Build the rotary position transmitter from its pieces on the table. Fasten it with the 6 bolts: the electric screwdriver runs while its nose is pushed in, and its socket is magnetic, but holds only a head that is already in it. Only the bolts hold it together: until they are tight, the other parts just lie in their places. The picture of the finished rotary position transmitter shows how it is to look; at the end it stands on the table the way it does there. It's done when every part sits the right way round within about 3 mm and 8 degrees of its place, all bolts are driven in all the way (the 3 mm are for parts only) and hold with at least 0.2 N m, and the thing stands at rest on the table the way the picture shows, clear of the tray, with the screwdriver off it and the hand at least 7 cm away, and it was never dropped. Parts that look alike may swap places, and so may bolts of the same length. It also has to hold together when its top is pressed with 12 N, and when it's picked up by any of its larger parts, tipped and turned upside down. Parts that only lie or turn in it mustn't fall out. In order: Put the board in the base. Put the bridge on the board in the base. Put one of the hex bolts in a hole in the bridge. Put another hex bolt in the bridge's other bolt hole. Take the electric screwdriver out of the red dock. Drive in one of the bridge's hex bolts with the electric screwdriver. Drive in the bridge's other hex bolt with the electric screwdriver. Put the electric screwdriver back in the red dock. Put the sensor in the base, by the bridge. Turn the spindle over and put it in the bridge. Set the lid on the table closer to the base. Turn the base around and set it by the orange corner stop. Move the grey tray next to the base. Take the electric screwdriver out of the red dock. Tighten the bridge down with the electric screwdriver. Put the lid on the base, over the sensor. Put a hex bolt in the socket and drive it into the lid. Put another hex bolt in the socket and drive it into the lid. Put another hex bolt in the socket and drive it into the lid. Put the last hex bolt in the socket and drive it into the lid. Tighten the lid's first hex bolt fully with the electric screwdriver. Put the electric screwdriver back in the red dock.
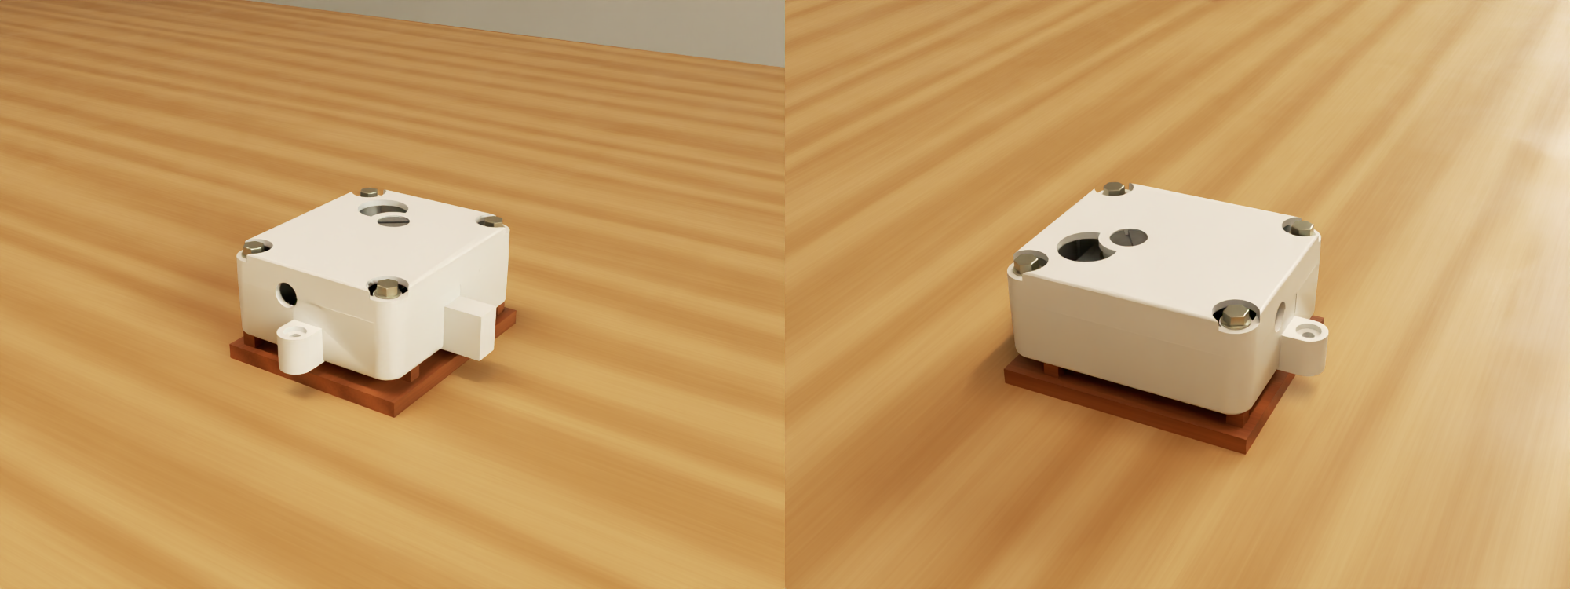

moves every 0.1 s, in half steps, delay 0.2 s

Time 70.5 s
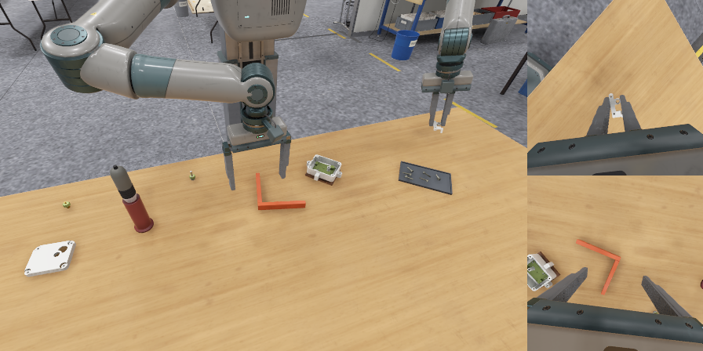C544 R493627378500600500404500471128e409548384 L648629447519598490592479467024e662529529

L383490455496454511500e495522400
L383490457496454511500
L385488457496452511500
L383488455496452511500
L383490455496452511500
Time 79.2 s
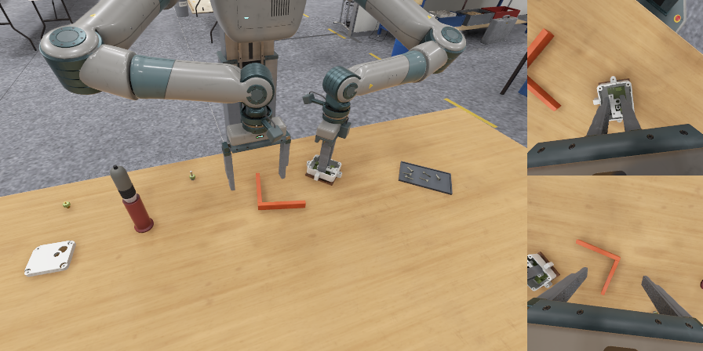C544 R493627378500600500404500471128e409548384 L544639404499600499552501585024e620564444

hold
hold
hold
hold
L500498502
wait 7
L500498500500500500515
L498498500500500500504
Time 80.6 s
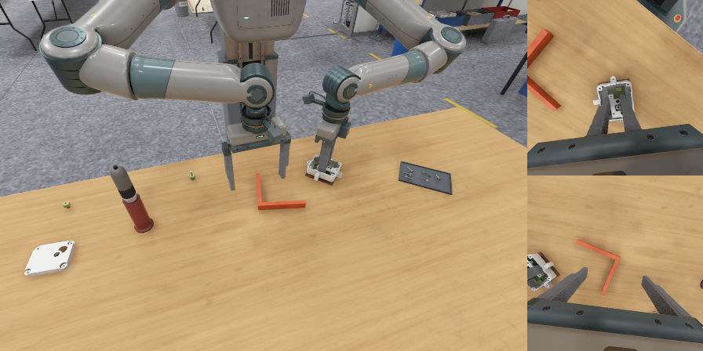C544 R493627378500600500404500471128e409548384 L544639404499600499552501585024e620564444

L499494502
L499480504
L501464504
L501446504
L501442504
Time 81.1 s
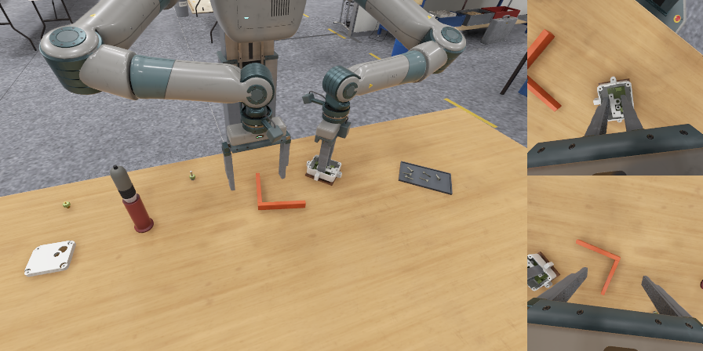C544 R493627378500600500404500471128e409548384 L544638404499600499552501585028e620564444

L499456502
hold
hold
hold
hold
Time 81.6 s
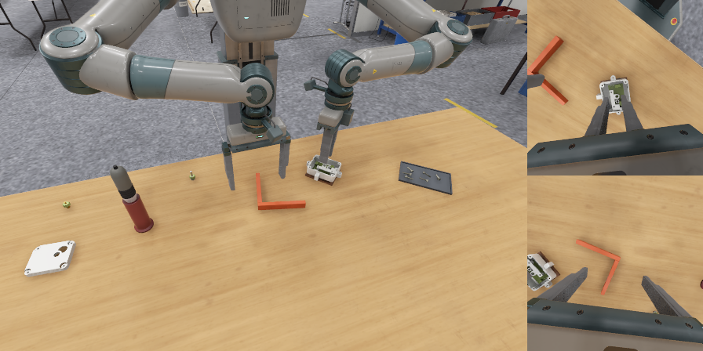C544 R493627378500600500404500471128e409548384 L544629405499600499552501585028e621559442

L500498502
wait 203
L502494501500502500492
L511474502498506499500
L523456501497516497500
L545450500494532491500
L562458500491550488500
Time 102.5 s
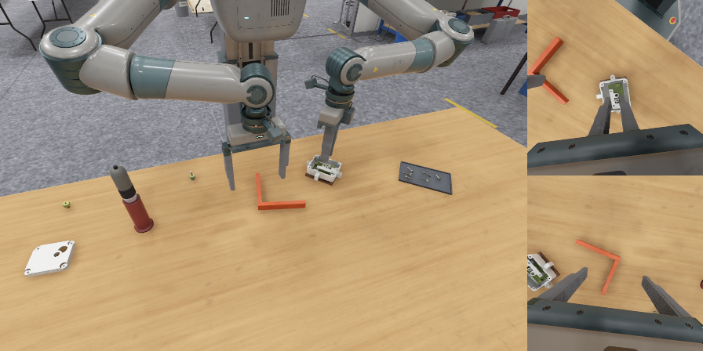C544 R493627378500600500404500471128e409548384 L545627405500600498554502584020e621559442

L570472500488564484500e541450519
L566484501489572480500
L562490500491576478500
L555496499492576475500
L555498499494576473500
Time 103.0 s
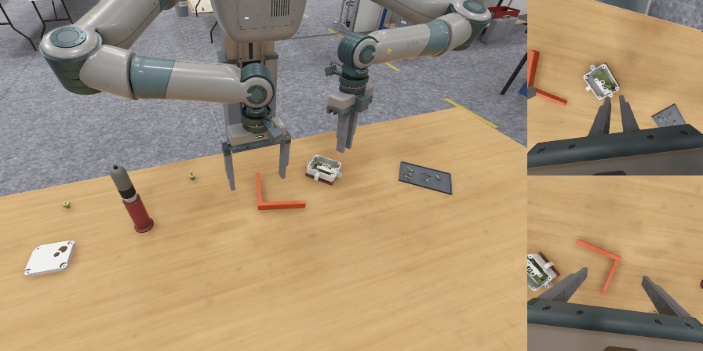C544 R493627378500600500404500471128e409548384 L557621404508599490583500556020e629549445

L555502499494576473500e522466515
L557502499495574470500
L555502499497574468500
L558502501500572465500
L557502499502572465500
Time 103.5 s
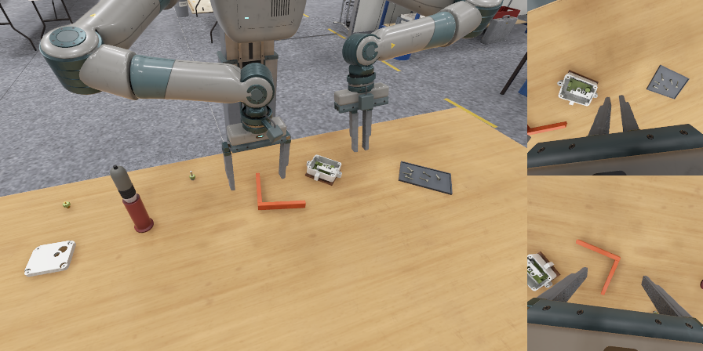C544 R493627378500600500404500471128e409548384 L569621404518596477598483504020e634542449

L555502499503570462500e515468511
L555502499503570462500
L555502499505570460500
L555502499506568457500
L553502500508566455500e507466503
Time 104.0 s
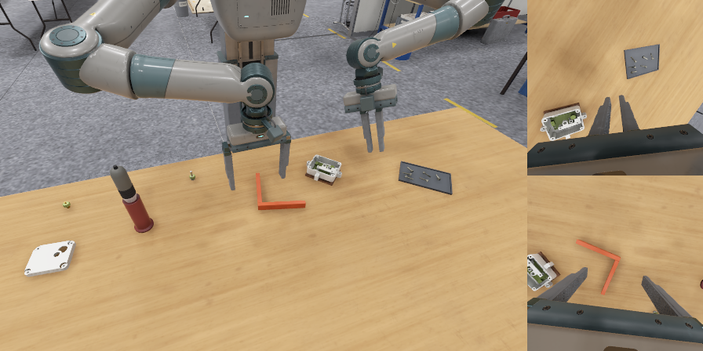C544 R493627378500600500404500471128e409547384 L580622403527591468583461460020e638536452

Re502504500 L556502501510566455500
L555502499511564452500
L558504501513562452500e510488508
L555500497513560450500e515510521
L555500499515560449500e523532538
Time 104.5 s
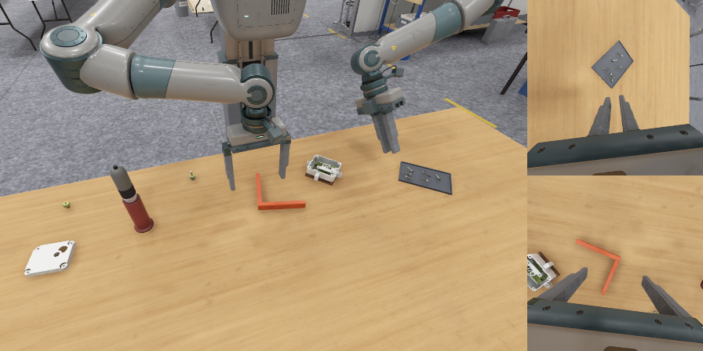C544 R493627378500600500404500471128e409548384 L593623403537582456532444424020e640530454

L553500500516558447500e524536540
L556504501516556445500e521536538
L553504500518554444500e518532535
L553508500519552442500e520540541
L553510500521552442500e519546547
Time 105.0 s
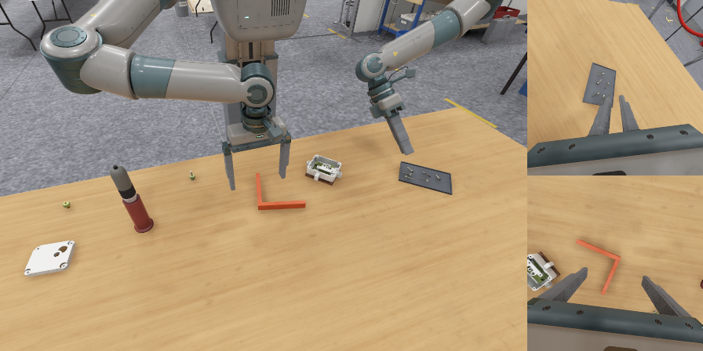C544 R493627378500600500404500471128e409548384 L604623402545573448482450415020e644534460

L556514501521548442500e519542545
L560520500520544444500e516538543
L559528498517538451500e514538542
L553536498513530460500e509538539
L541544499510520473500
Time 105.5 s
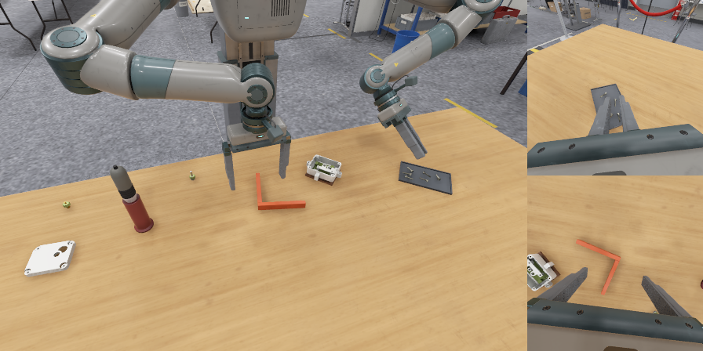C544 R493627378500600500404500471128e409548384 L616626402552561440437481425020e648542469

L527544500507512484500
L515540501
L504524501
hold
hold
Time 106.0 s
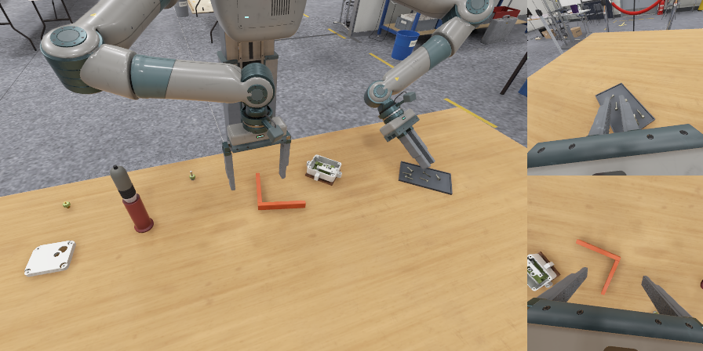C544 R493627378500600500404500471128e409548384 L624636401554555436424500435020e649548474

hold
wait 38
L500502500e499510504
L500506500500502498500
L502510500500504498500e504518516
L503510497500506500500
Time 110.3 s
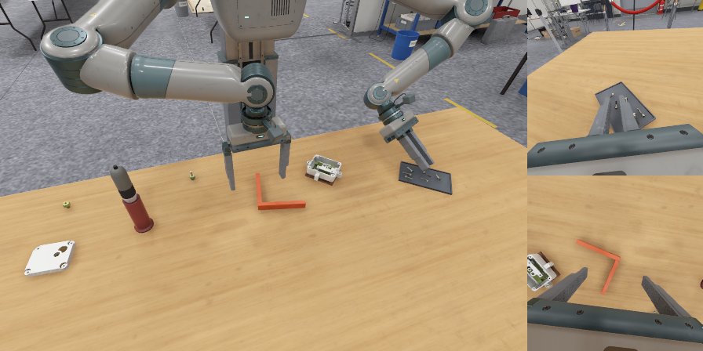C544 R493627378500600500404500471128e409548384 L624637401554555436424500435020e649549474

L504510499500506500500e505514519
L501508498498506500500
L500510500
L498510500
L499508502
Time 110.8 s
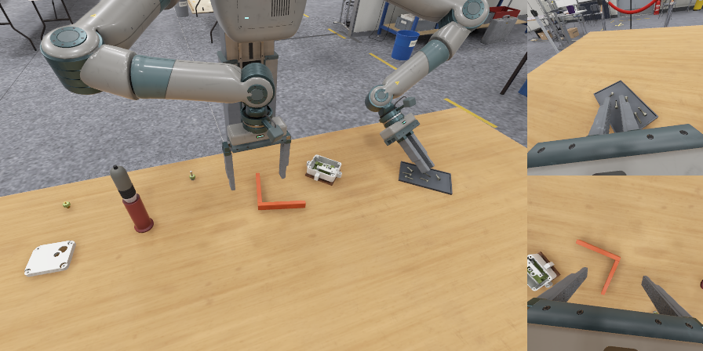C544 R493627378500600500404500471128e409548384 L625639400552555435422500438020e650552478

L498506500
L499504502
L499504502
hold
L500502502
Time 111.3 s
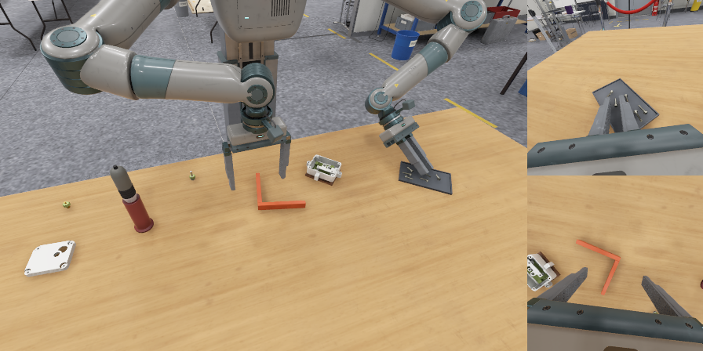C544 R493627378500600500404500471128e409548384 L625641400552554434421500438020e649554478

L500502500
L500502500
L498504500
L497506503
L499498502
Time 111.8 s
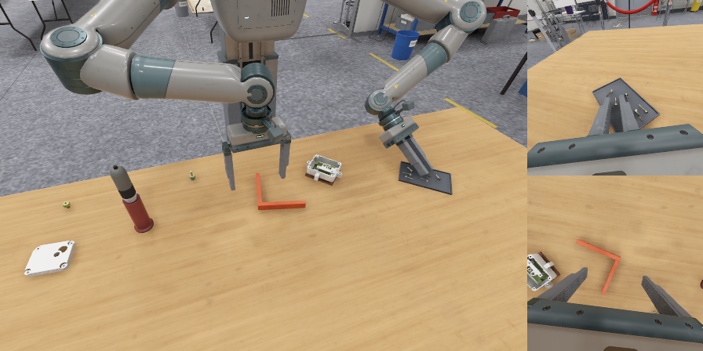C544 R493627378500600500404500471128e409548384 L625642400552554434421500438020e649554478

hold
hold
hold
hold
hold
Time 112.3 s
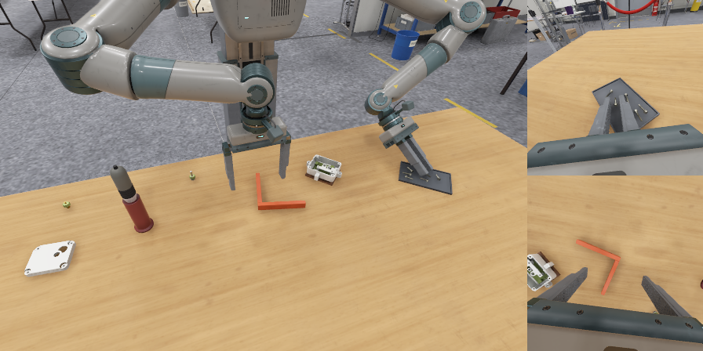C544 R493627378500600500404500471128e409548384 L625642400552554434421500438020e649554478

L498498500500500500480
hold
hold
hold
hold
hold
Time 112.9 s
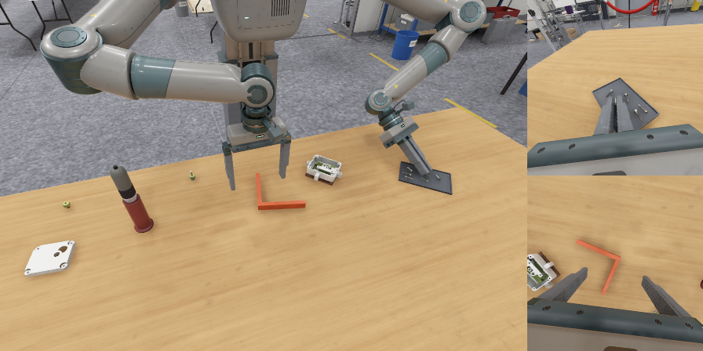C544 R493627378500600500404500471128e409548384 L625642400552554434421500438008e649554478

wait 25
L499494502
L499476502
L494456501
L476436502503500503500
L451428501508498508500
L421432504516496517500
L397442506524494525500e485464444
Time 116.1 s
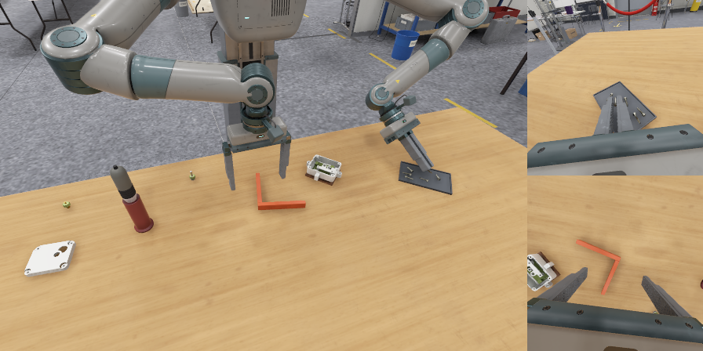C544 R493627378500600500404500471128e409548384 L625638400551555434421500439008e650551479

L381458507530494532500
L372470507533494535500
L372478507535492537500
L372480505535490537500e459474421
L372482507537490536500
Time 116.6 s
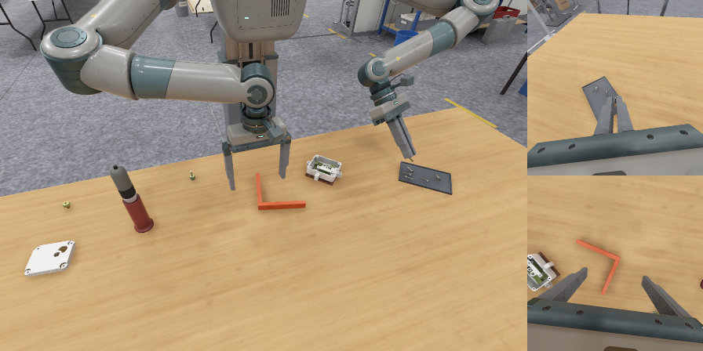C544 R493627378500600500404500471128e409548384 L604626401542573446424496435008e648545469

L370484508537490536500
L373486509539490536500
L375484509539490536500
L377486508539490536500
L379488510537490535500
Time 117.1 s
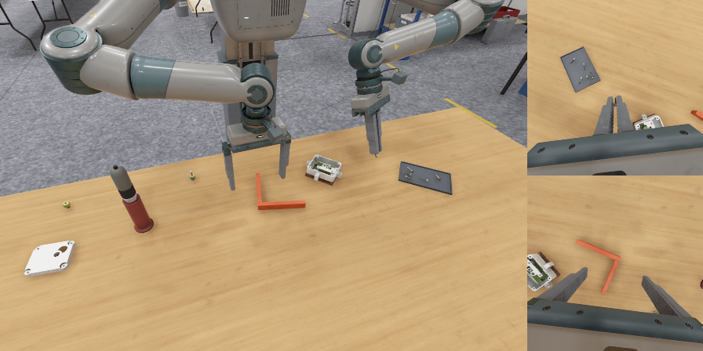C544 R493627378500600500404500471128e409548384 L580623402525591468429495429008e638541453

L383494509534490531500
L389502507529492526500
L405518506521494520500
L421534506513496513500
L448546504
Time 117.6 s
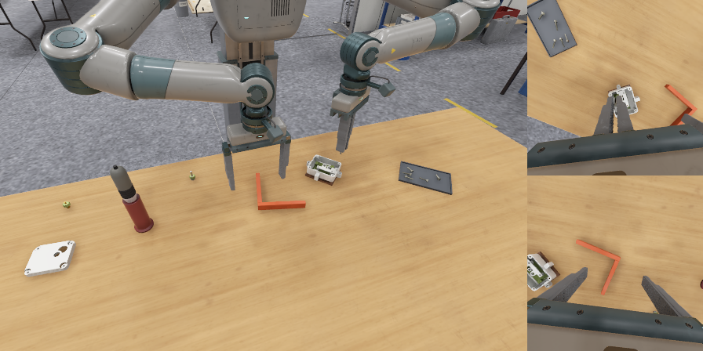C544 R493627378500600500404500471128e409548384 L552621404502600498436499423008e627543442

L470550503503498503500
L490546502e487524497
L497536503
L500522502
hold
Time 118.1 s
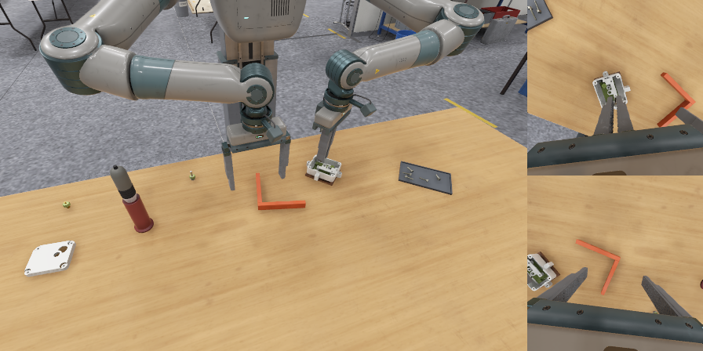C544 R493627378500600500404500471128e409548384 L541629404496600505438501422008e620550438

hold
L500500502
hold
hold
hold
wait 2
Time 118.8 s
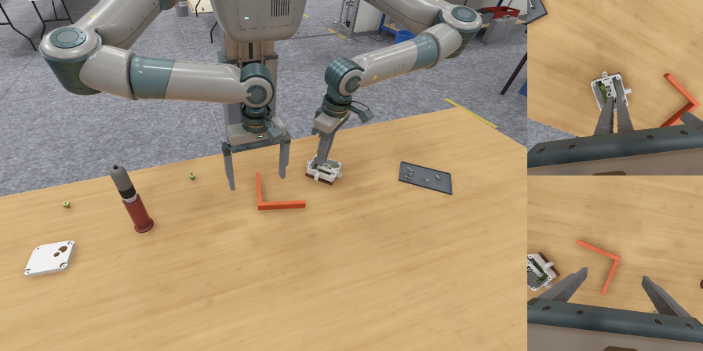C544 R493627378500600500404500471128e409548384 L541633404496600504438501422008e619551438

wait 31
L499498502
L497500503
L495502503
L497504505
L499504504
hold
L500502502
L499500502
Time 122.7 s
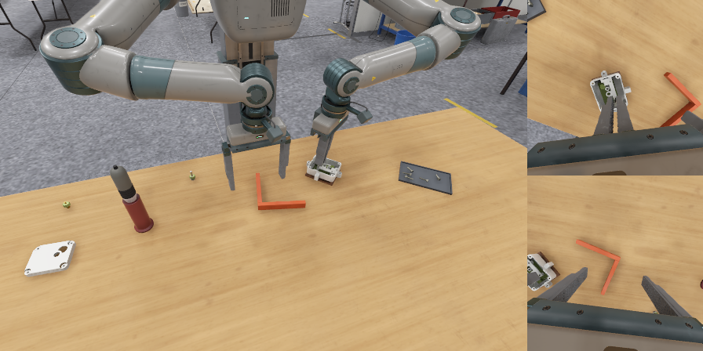C544 R493627378500600500404500471128e409548384 L540633405496600504438501422008e619552437

hold
hold
L499498504500500502500
L499498504506500507500
L500498502511500512500
L502498500516500517500
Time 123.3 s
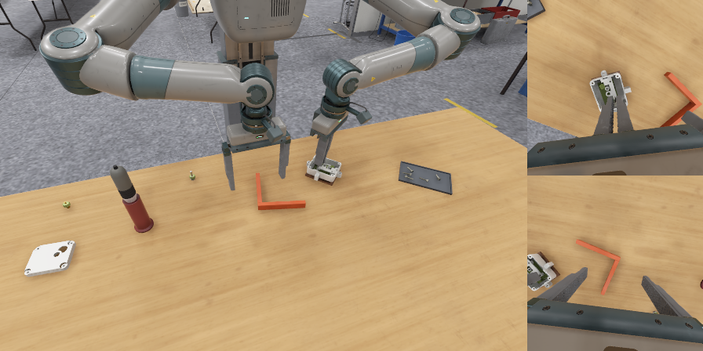C544 R493627378500600500404500471128e409548384 L540634405496600504438501422008e619552438

L501498498517500521500
L502500500520500524500
L504500499520500524500
L506502499520500522500
L504502499519500520500
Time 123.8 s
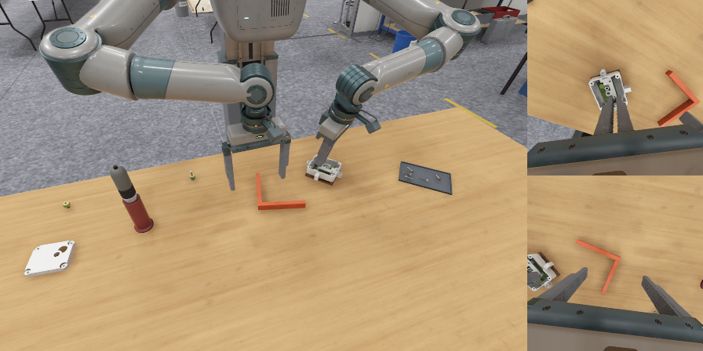C544 R493627378500600500404500471128e409548384 L540634405486598514438502422008e621554440

L502502500517500519500
L502502500512500516500
L502504500506500509500
hold
L500504502
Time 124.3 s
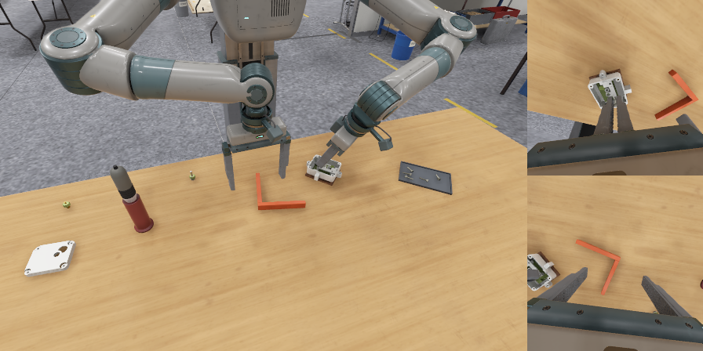C544 R493627378500600500404500471128e409548384 L541634404470591528437503422008e622558443

hold
hold
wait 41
L499500502494500493500
L499496502489500486500
L499494504483500481500
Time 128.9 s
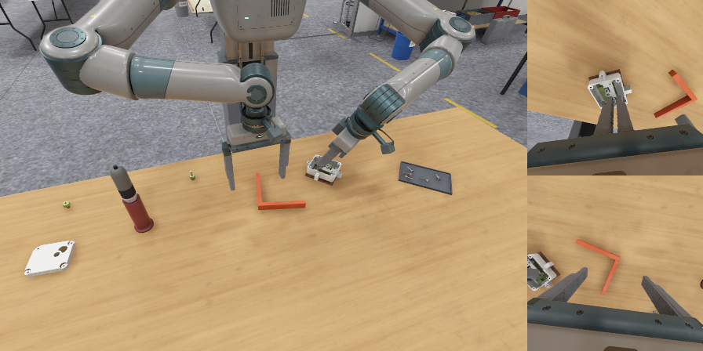C544 R493627378500600500404500471128e409548384 L541634404467590530437503422008e622558443

L497494505481500480500
L497494505481500480500
L499494504483500479500
L499494504483500479500
L500494502483500479500
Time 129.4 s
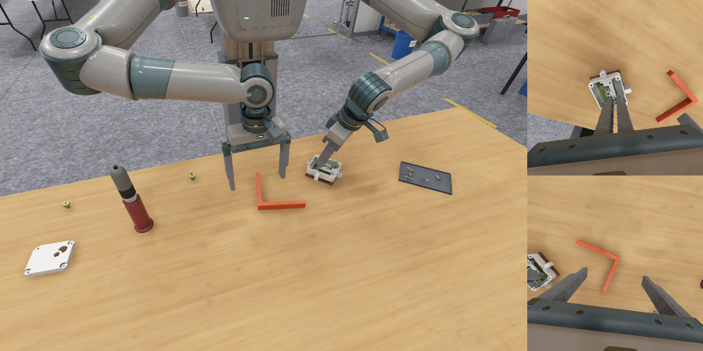C544 R493627378500600500404500471128e409548384 L541634404478596520437502422008e622555441

L499494504481500480500
L499494504481500482500e485482481
L499494504487500487500
hold
hold
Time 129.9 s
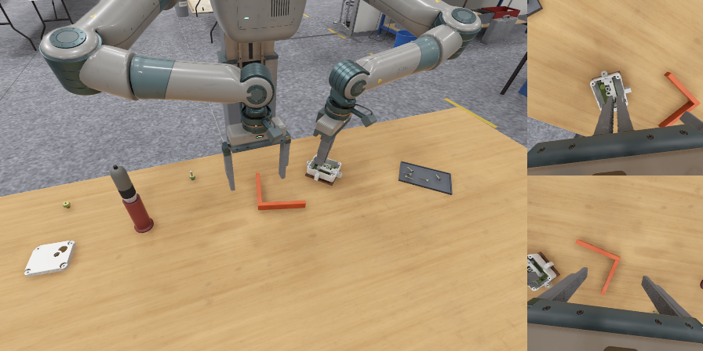C544 R493627378500600500404500471128e409548384 L541633404492599508438501422008e620552438

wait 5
L500500502
L500502502
L500504502500500502500
L500504502
L500504502
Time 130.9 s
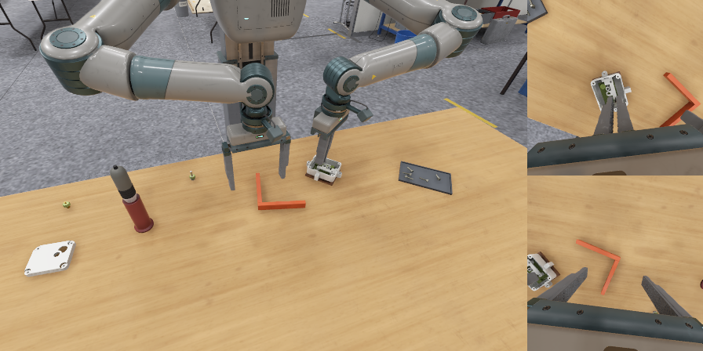C544 R493627378500600500404500471128e409548384 L541633405496600504438501422008e619551437

hold
L499502502
hold
hold
L499498504
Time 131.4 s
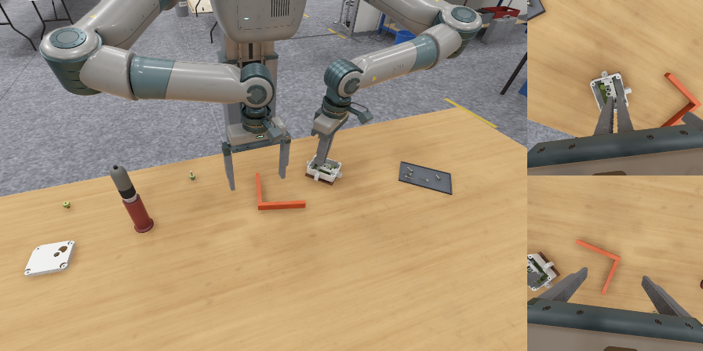C544 R493627378500600500404500471128e409548384 L541634405495600504438500422008e619551438

L499498504502500501500
L499500502508500506500
L500500500511500514500
L502500500517500519500
L504500499520500522500
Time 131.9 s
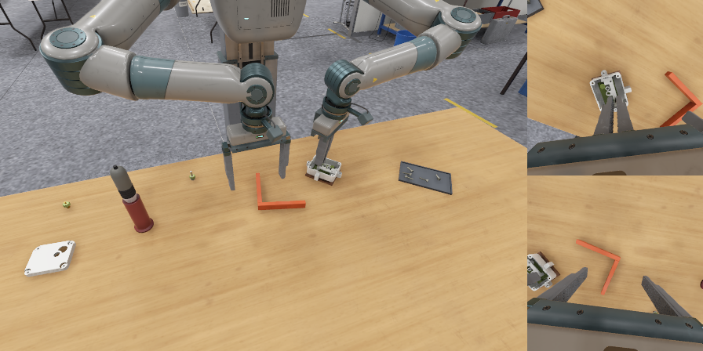C544 R493627378500600500404500471128e409548384 L540634405494600506438501422008e619552438

L504500499520500524500
L506502499520500524500
L503502497520498522500
L503502497519500520500
L503500497514500517500
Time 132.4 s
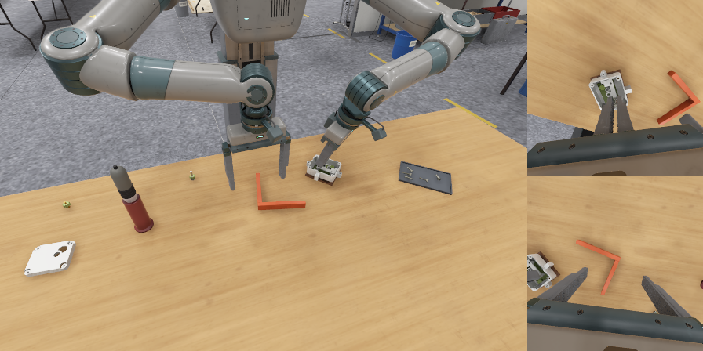C544 R493627378500600500404500471128e409548384 L541634404478595521437502422008e622554441

L502500500511500512500
L502502501
L500502502
hold
hold
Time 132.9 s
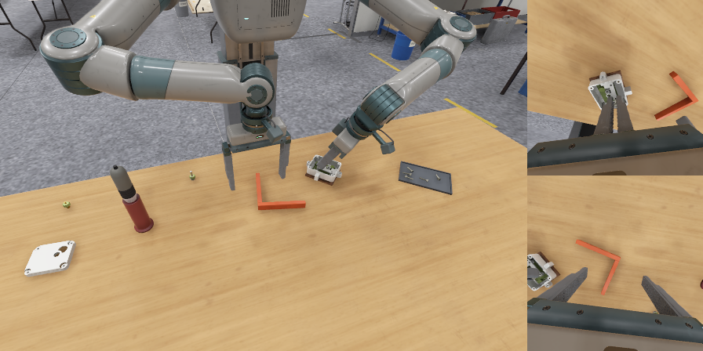C544 R493627378500600500404500471128e409548384 L542635404469590529437503422008e622558443

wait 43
L499500502
L498502500
L496504501
L498506500
hold
L499502502500500500515
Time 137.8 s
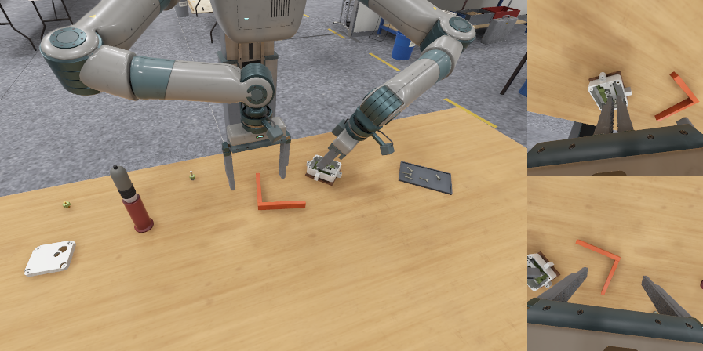C544 R493627378500600500404500471128e409548384 L541636404469590530437504422008e622558442

L499498502500500500507
hold
hold
hold
L500492502
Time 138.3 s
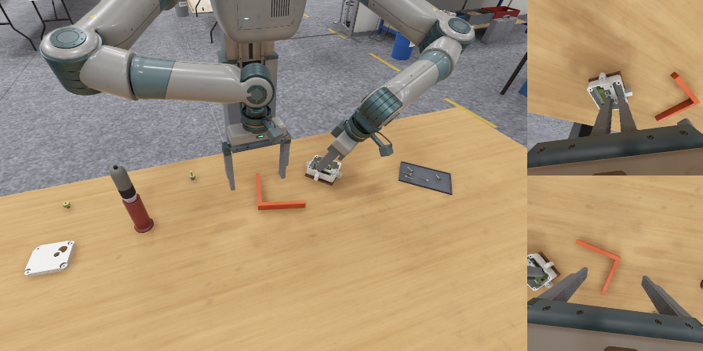C544 R493627378500600500404500471128e409548384 L541636404469590530437504422015e622558442

L500482502
L500468502
L500456502
L500460502
L500474500
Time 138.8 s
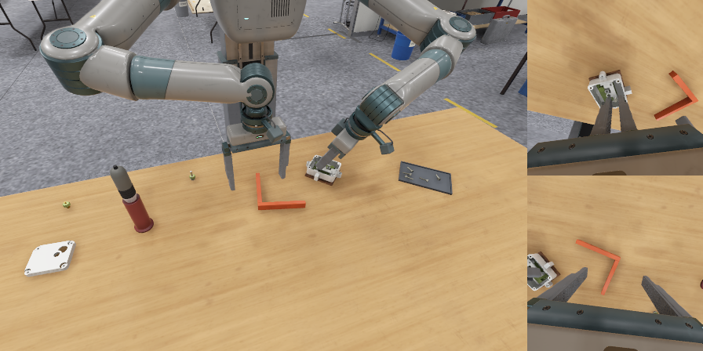C544 R493627378500600500404500471128e409548384 L541634404469590530437504422015e622557442

hold
hold
hold
hold
hold
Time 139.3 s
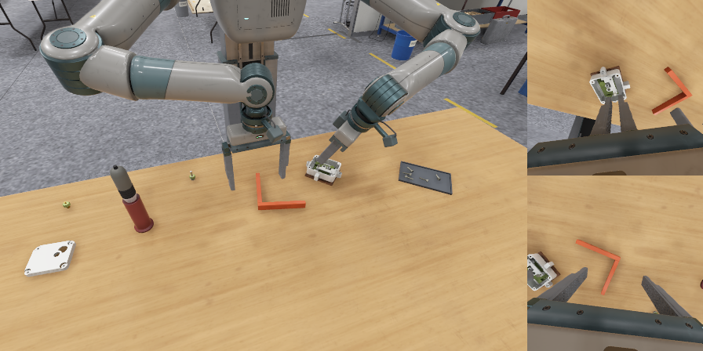C544 R493627378500600500404500471128e409548384 L541629403469590530437504422015e623555442

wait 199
L500498502500500500505
L507484503498500499500
L516464500497500497500e510470500
L540452497491498486500
L570454494483496473500
L595468494476496458500
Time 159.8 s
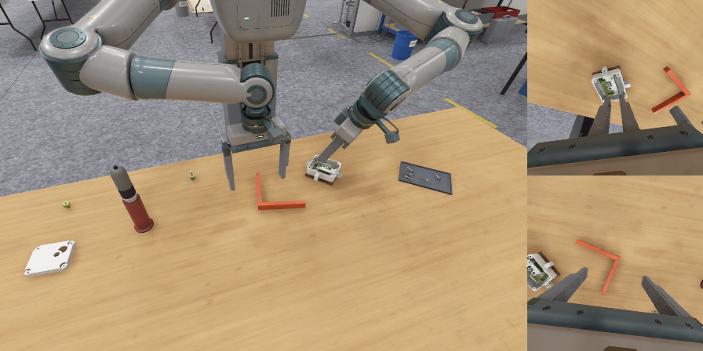C544 R493627378500600500404500471128e409548384 L543626403470591529437504422020e624554442

L607482493470494450500
L609494493466494444500
L609502493464494443500
L607506493464494441500
L609508491462494441500e504480499
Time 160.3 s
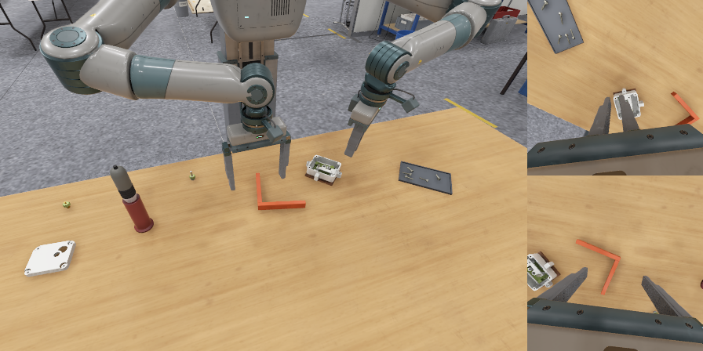C544 R493627378500600500404500471128e409548384 L560621402496599512442507419020e630542445

L609510493460492442500
L611508493460494444500
L609510493461494446500
L605512494461494447500
L595520494464496453500
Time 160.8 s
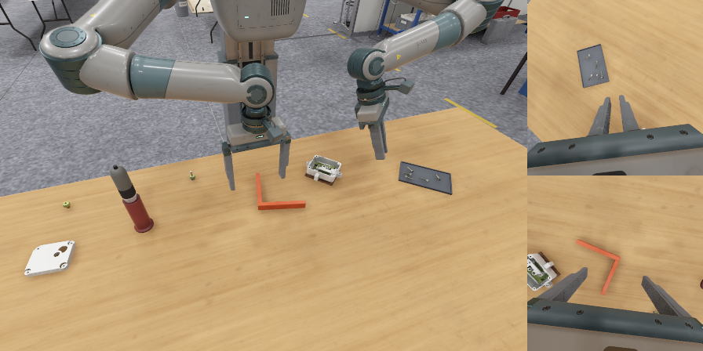C544 R493627378500600500404500471128e409548384 L584624400536592485449506414020e632538446

L585528495470496458500
L571538496478498468500
L555546497485498479500
L537546500491500488500
L519544502
